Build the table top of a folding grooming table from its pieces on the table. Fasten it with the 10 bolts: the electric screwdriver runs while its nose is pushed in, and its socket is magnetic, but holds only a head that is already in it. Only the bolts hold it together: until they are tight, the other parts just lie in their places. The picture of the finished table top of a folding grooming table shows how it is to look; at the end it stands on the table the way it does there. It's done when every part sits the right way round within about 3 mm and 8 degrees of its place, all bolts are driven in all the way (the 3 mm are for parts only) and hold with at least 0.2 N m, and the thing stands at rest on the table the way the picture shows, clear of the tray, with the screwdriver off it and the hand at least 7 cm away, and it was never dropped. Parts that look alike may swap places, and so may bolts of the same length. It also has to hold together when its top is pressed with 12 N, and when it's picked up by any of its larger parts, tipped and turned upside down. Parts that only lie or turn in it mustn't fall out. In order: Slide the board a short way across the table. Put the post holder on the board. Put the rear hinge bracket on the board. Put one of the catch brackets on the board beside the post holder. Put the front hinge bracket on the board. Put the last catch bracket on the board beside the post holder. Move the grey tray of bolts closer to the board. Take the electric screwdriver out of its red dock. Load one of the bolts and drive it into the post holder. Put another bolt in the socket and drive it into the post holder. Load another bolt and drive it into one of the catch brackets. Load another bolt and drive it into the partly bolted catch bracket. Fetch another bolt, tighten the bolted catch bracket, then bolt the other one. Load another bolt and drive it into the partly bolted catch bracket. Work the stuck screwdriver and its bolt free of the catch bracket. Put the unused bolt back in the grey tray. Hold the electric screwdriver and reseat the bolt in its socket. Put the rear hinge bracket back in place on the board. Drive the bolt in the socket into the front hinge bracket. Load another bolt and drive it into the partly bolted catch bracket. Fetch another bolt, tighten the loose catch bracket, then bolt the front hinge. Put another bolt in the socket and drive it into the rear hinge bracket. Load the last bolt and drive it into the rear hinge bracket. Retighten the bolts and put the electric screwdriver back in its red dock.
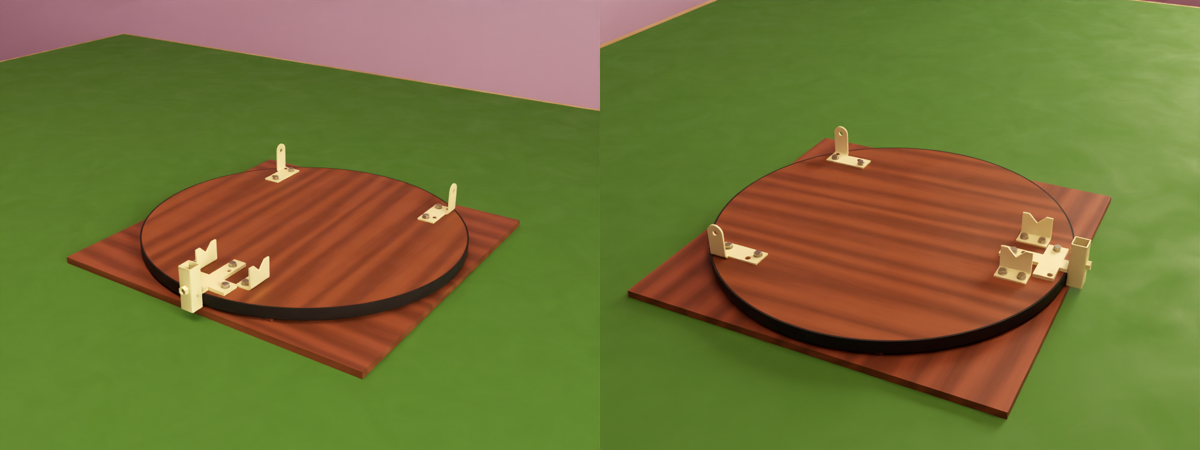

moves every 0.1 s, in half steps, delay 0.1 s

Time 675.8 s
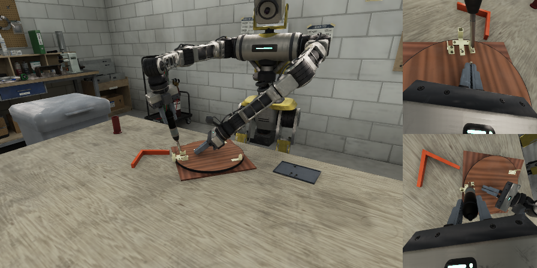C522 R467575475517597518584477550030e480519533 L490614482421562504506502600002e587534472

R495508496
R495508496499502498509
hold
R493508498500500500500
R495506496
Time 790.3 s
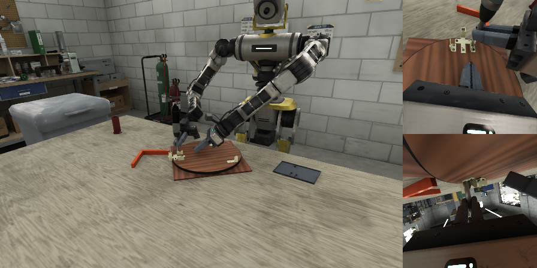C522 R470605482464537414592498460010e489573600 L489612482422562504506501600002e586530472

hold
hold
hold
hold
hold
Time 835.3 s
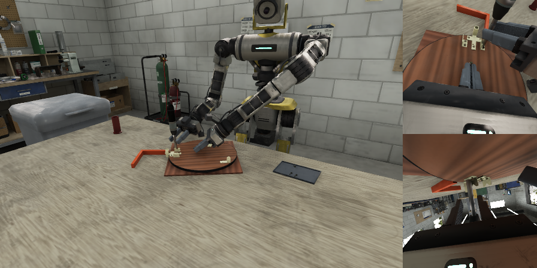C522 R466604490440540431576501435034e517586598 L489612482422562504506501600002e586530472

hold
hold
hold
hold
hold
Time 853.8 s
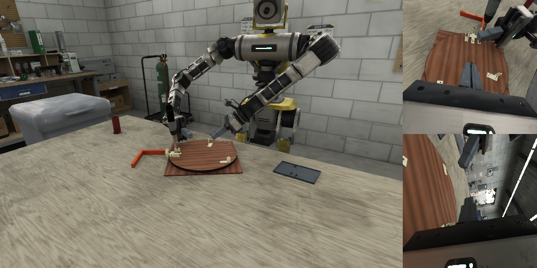C522 R485596485549501413500400500000e471556591 L508597481422562504506501600002e601513462

hold
hold
hold
hold
hold
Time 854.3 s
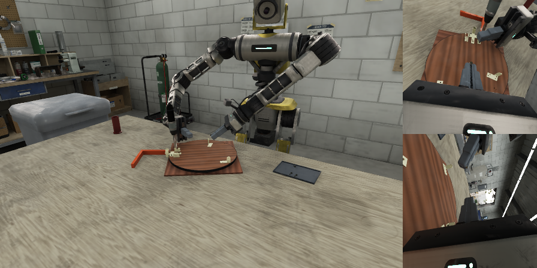C522 R485596485549501413500400500000e471556591 L508597481422562504506501600002e601513462

hold
hold
hold
hold
hold
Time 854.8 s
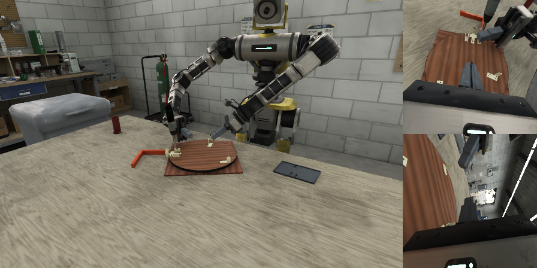C522 R485596485549501413500400500000e471556591 L508597481422562504506501600002e601513462

hold
hold
hold
hold
hold
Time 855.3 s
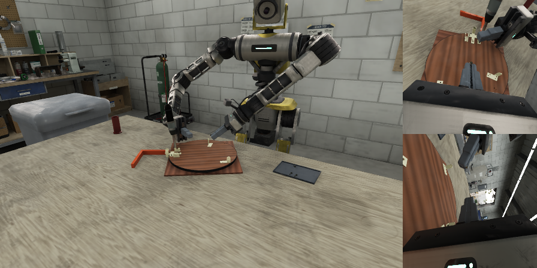C522 R485596485549501413500400500000e471556591 L508597481422562504506501600002e601513462

hold
hold
hold
hold
hold
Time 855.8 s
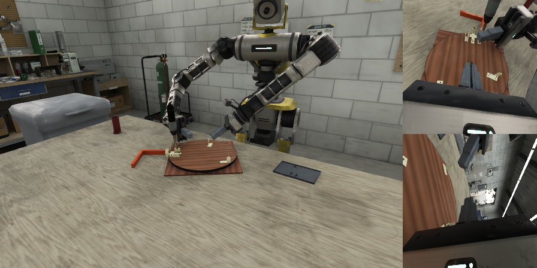C522 R485596485549501413500400500000e471556591 L508597481422562504506501600002e601513462

hold
hold
hold
hold
hold
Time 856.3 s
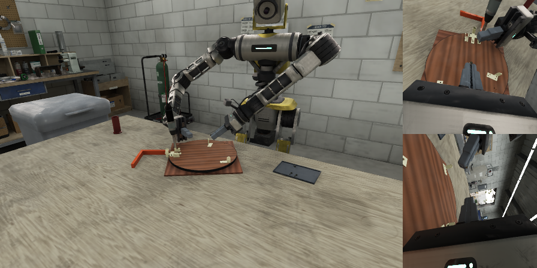C522 R485596485549501413500400500000e471556591 L508597481422562504506501600002e601513462

hold
hold
hold
hold
hold
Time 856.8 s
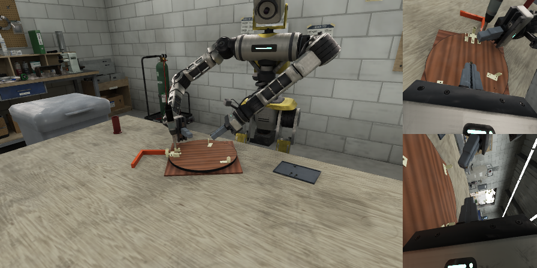C522 R485596485549501413500400500000e471556591 L508597481422562504506501600002e601513462

hold
hold
hold
hold
hold
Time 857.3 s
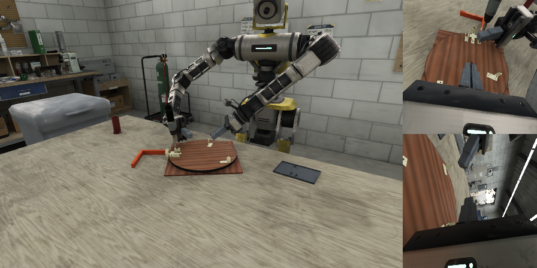C522 R485596485549501413500400500000e471556591 L508597481422562504506501600002e601513462

hold
hold
hold
hold
hold
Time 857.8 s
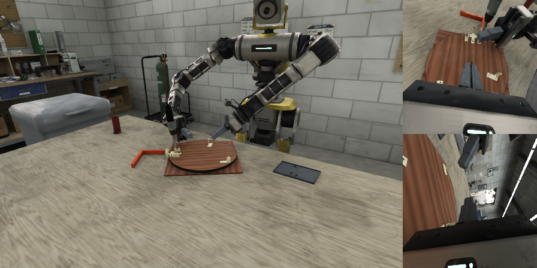C522 R485596485549501413500400500000e471556591 L508597481422562504506501600002e601513462

hold
hold
hold
hold
hold
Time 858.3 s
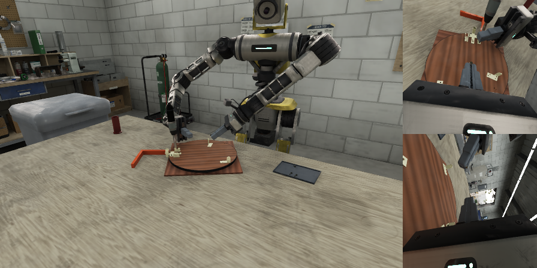C522 R485596485549501413500400500000e471556591 L508597481422562504506501600002e601513462

hold
hold
hold
hold
hold
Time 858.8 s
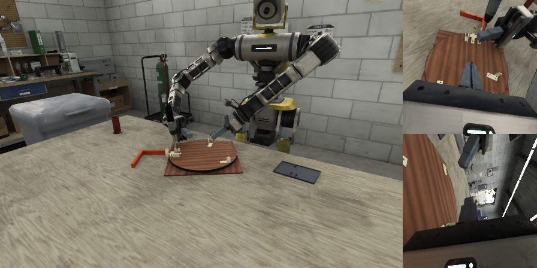C522 R485596485549501413500400500000e471556591 L508597481422562504506501600002e601513462

hold
hold
hold
hold
R498498504
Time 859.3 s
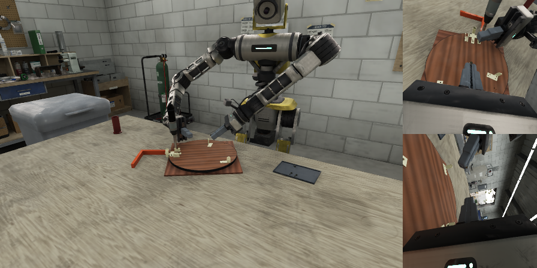C522 R485596485549501413500400500000e471556591 L508597481422562504506501600002e601513462

R496496508
R490492517
R486486525
R482482533
R479480535500500503500
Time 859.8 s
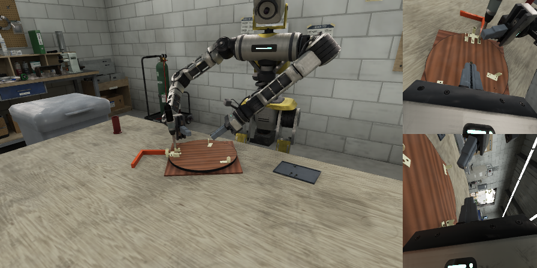C522 R484594488549501413500400499000e470554595 L508597481422562504506501600002e601513462

R479484533497502510500
R480490527496504518500
R483498520493504528500
R485502513490506537500
R484504509491506541500
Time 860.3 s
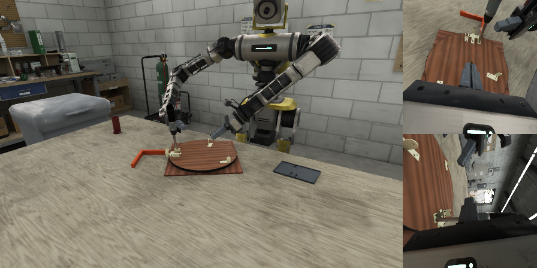C522 R478591496546504411513401502000e468548602 L508597481422562504506501600002e601513462

R486504508490506544500
R486506508491506546500
R486506508491506546500
R486504508493504545500
R486506508493504545514
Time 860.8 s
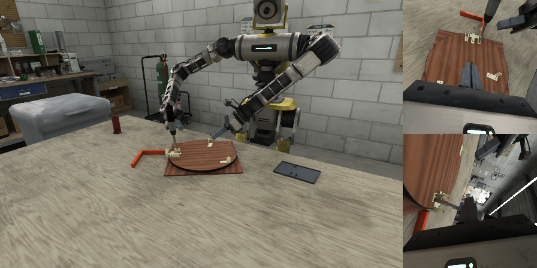C522 R474592498538514408552415509000e468546608 L508597481422562504506501600002e601513462

R486506508493502545509
R488506507496502545519
R486504508496500545500
R487504509497500547515e498486511
R487504509499500546500
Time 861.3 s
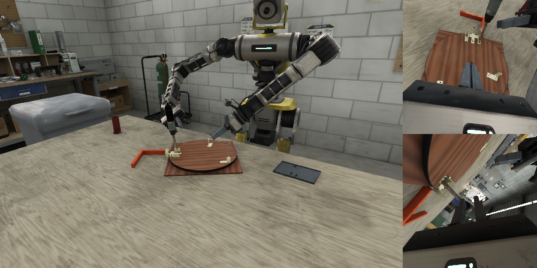C522 R471594500528523407582445511019e469544612 L508597481422562504506501600002e601513462

R486504508499498546507
R486504508499498546500
R486504508500498544504
R491508504501504539500
R495510496502512530500
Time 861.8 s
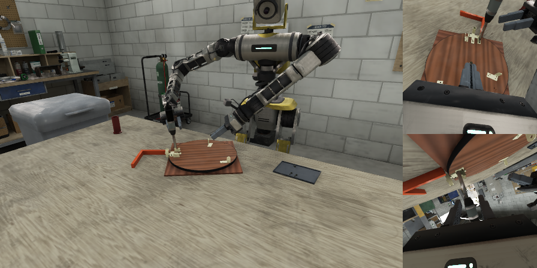C522 R467595503517532407598484513039e469541615 L508597481422562504506501600002e601513462

R503514490504524519500
R509514486503534510500
R514518485501542504500
R513518483500546500504
R509516481499546498500
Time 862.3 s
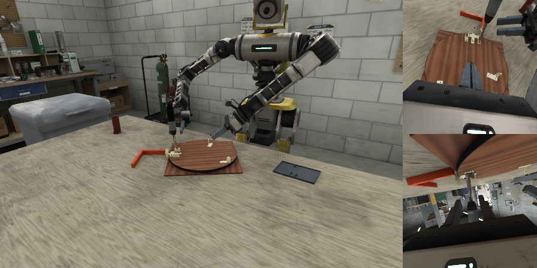C522 R468598500489536407599501489039e479554619 L508597481422562504506501600002e601513462

R506514481500546500497
R499514478500548500500e616596455
R495512476500548500500
R492512476500544500500
R491508477500540500500
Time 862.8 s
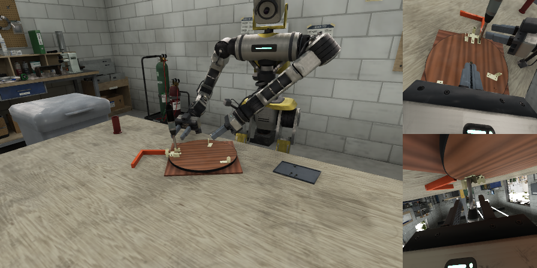C522 R469602495451536420585500448040e506580610 L508597481422562504506501600002e601513462

R493506480498532501500
R495504486498524501500
R498502494500514500500
hold
hold
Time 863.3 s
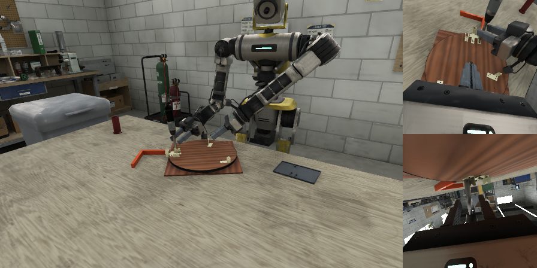C522 R467604491432535436569500427040e523587596 L508597481422562504506501600002e601513462

hold
hold
hold
hold
hold
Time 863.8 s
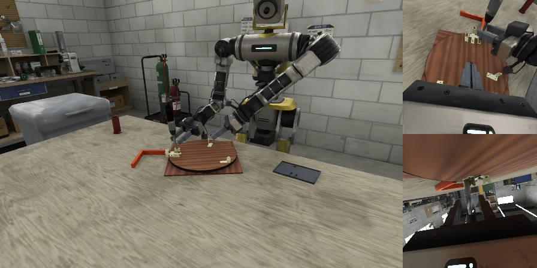C522 R467604491432535436569500427040e523587595 L508597481422562504506501600002e601513462

hold
hold
hold
hold
hold
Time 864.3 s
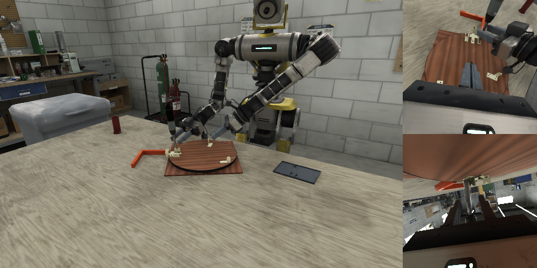C522 R467604491432535436569500427040e523587596 L508597481422562504506501600002e601513462

hold
hold
R499500498500500500494
R499500498499500498500
R496502498495500496487
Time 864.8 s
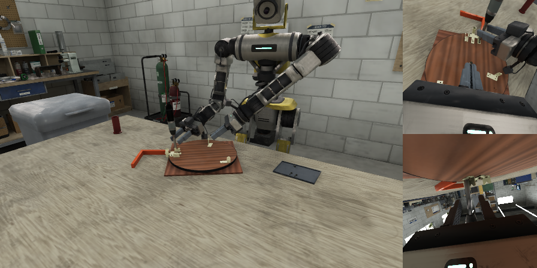C522 R467604490432535436569500427034e523587595 L508597481422562504506501600002e601513462

R492502496494500495500
R492504496494500492487
R494500495494500492500
R492502496495500494500
hold
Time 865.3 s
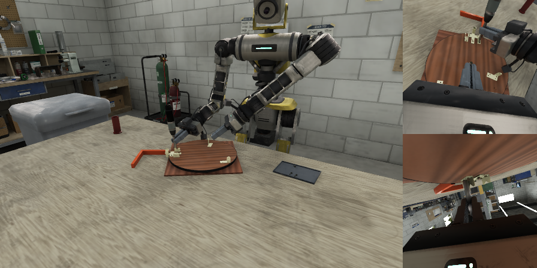C522 R466604490434536434568493427011e522587595 L508597481422562504506501600002e601513462

hold
R495500496500500500495
hold
hold
hold
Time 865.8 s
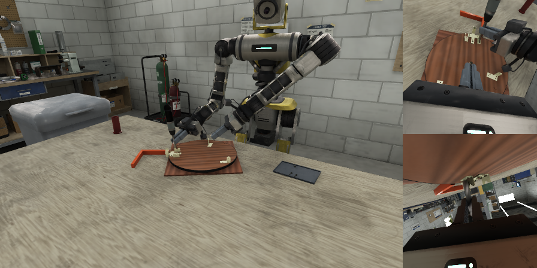C522 R466604490435536434569491428010e521587595 L508597481422562504506501600002e601513462

R495502496
R495502496498494501500
R496502495498488501500
R496502495500480500500
R498502494500474500500
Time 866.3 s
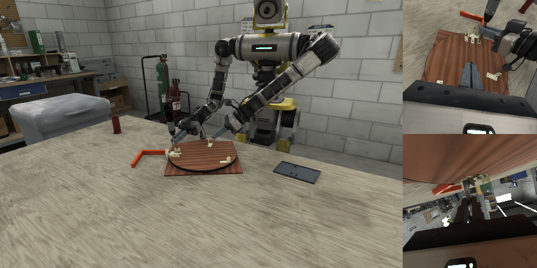C522 R466604489438536431572491431010e518586597 L508597481422562504506501600002e601513462

R498502494500470500500
R498502494500468500500
R500502493500468500500
R500502493501468502500
R500502493500466500500
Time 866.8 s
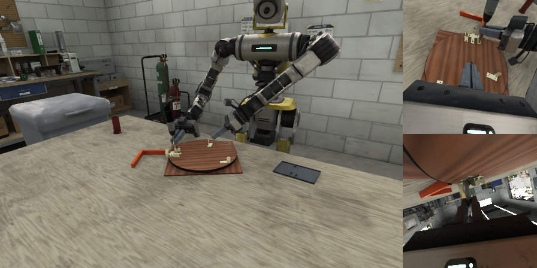C522 R466604489458536416588491452010e500578606 L508597481422562504506501600002e601513462

R500502493499466498500
R501500494500466500500
R501500494502468499500
R501500494502468499500
R502502496500468500500
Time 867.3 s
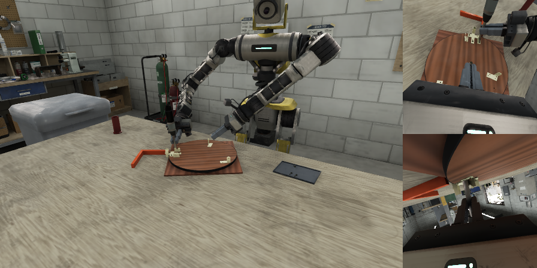C522 R467604488486536408598491482010e480563607 L508597481422562504506501600002e601513462

R502502496500468500500
R500502497501468502500
R500502497501468502500
R500502497501468502500e468456459
R500502497501468502500
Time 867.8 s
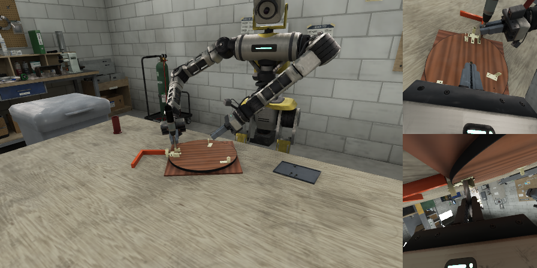C522 R467604488515535407599491512010e468549600 L508597481422562504506501600002e601513462

R500502497501468502500
R500502497502468503500
R500502497501468504500
R502502499501468502500
R500502497500468503500
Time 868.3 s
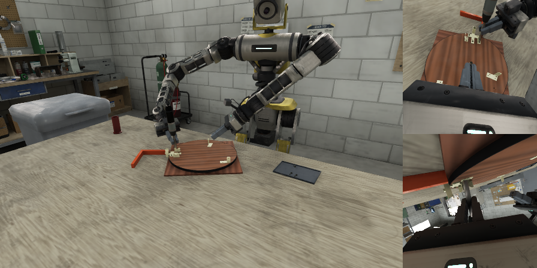C522 R468604488542536416591491541010e463543590 L508597481422562504506501600002e601513462

R502502499500468503500
R502502499498468501500
R500502497498468501500
R500504497500468503500
R500504497500470503500
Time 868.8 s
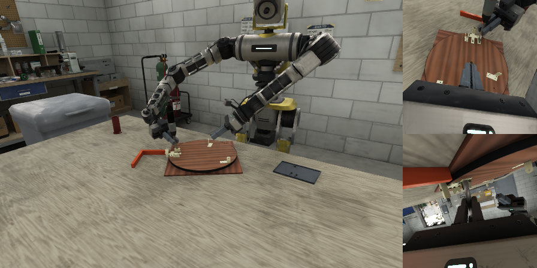C522 R469604488565535433574490567010e465545576 L508597481422562504506501600002e601513462

R500502497497474502500
R499502498497480502500
R499502498500486503500
R499502498500492503500
hold
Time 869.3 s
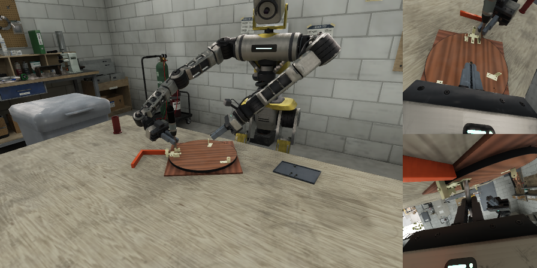C522 R469604489578536449557490581010e471548560 L508597481422562504506501600002e601513462

hold
hold
hold
hold
hold
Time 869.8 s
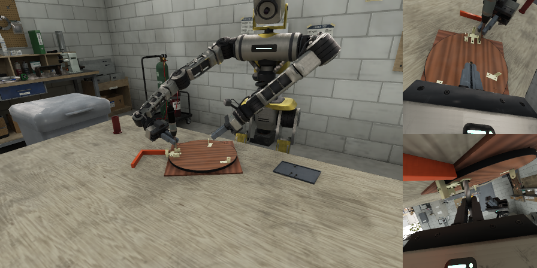C522 R469604489579536450556490582010e472548558 L508597481422562504506501600002e601513462

R498502497498502501509
hold
R499502498500500503515
hold
R500502500500502500509
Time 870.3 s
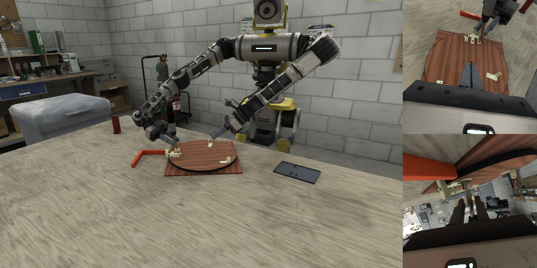C522 R469604488579536450557491582026e472548558 L508597481422562504506501600002e601513462

R498502501498508501500
R498500504495516504504
R495498506492528506500
R493496508490538507500
R493498508492546506500
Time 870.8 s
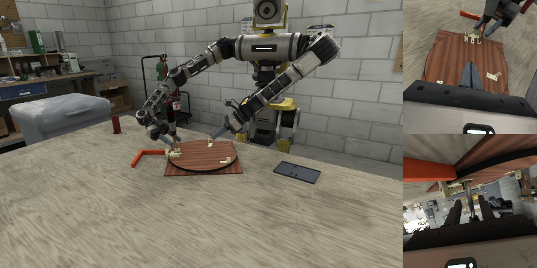C522 R469605489571536440566495575039e467546571 L508597481422562504506501600002e601513462

R495498506495550504500
R497498502498552501500
R499498498498552501504
R499500498497552500500
R500502500499550498500
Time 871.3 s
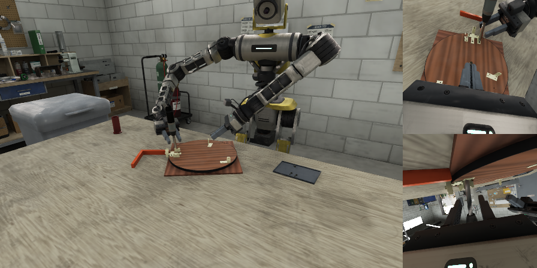C522 R468604490536535414592501538043e464544595 L508597481422562504506501600002e601513462

R498502501500548500497
R500500497500544500500
R502502499500542500500
R497500500500544500500
R494500502500548500500e619608520
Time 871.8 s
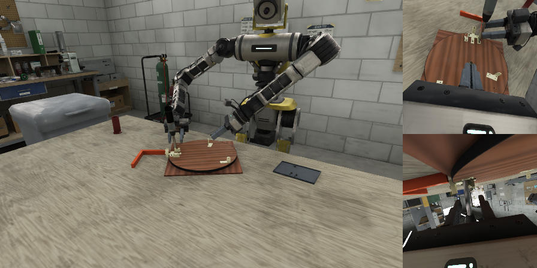C522 R468604490497535406600500497040e475557607 L508597481422562504506501600002e601513462

R494500502500552500500
R494502502501554502500
R493500500501554502500
R497500500500552500500
R500500500498548501500e651540425
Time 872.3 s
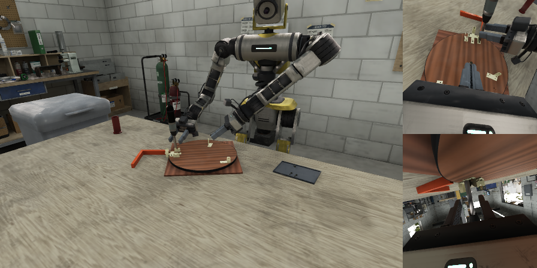C522 R467604490456536418588501453040e511583605 L508597481422562504506501600002e601513462

R500498497498540501500
R501498494498528501500
R501496494498516501500
R500498497
hold
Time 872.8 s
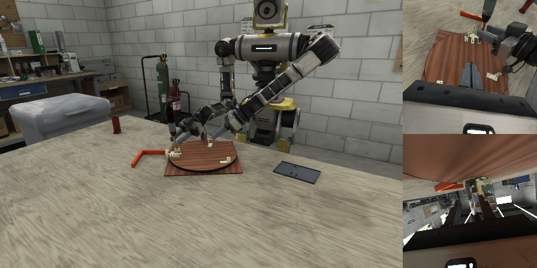C522 R467604491432535435569501428040e538588590 L508597481422562504506501600002e601513462

hold
hold
hold
hold
hold
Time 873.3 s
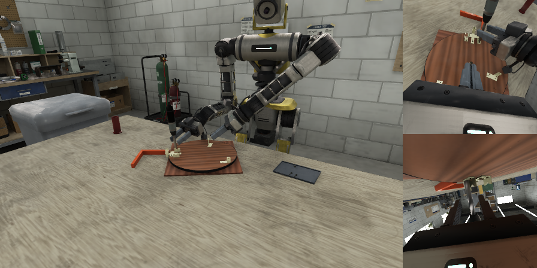C522 R467604490432535436569500427040e538588589 L508597481422562504506501600002e601513462

hold
hold
hold
hold
hold
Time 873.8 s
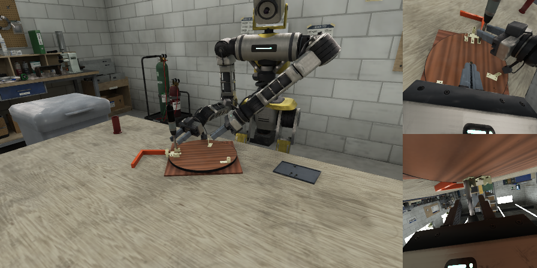C522 R467604490432535435569500428040e538588589 L508597481422562504506501600002e601513462

hold
hold
hold
R500500500502500499494
R498500497
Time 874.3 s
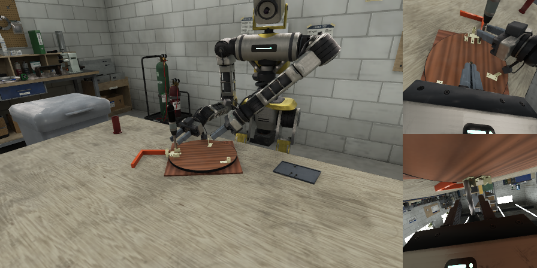C522 R467604490432535435569500428040e538588589 L508597481422562504506501600002e601513462

R496500495500500497485e499500491
R495502494502500496500
R497502492504500495489
R496502495
R496502498
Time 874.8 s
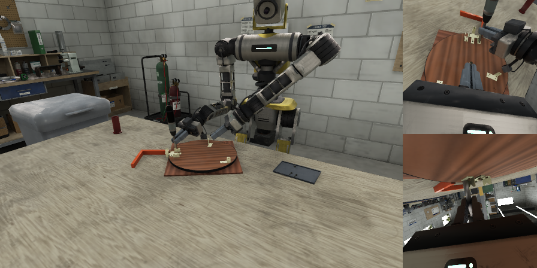C522 R466604489433538436569500428011e536588588 L508597481422562504506501600002e601513462

hold
R496502498500500500495
hold
hold
hold
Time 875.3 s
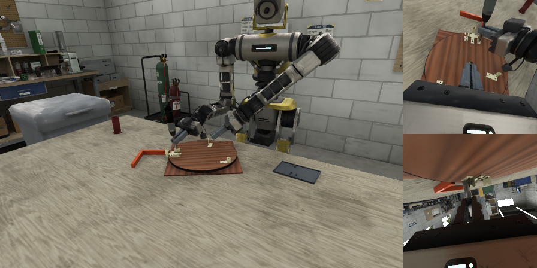C522 R466604489434539436569500428011e535588588 L508597481422562504506501600002e601513462

hold
R496500498500494500500
R498500497500486500500
R498500497500478503500
R499500496500474503500e413488551
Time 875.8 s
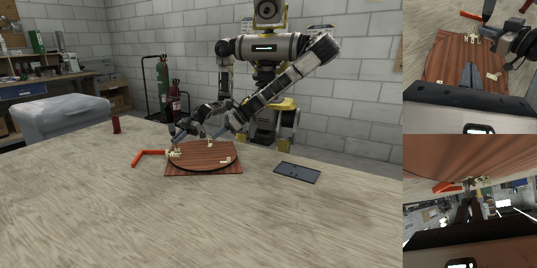C522 R466604489437540433573499431010e531588590 L508597481422562504506501600002e601513462

R499500496498470501500
R499500496498468501500
R499500496500468503500
R500500497500468503500e397452535
R500500497498466501500
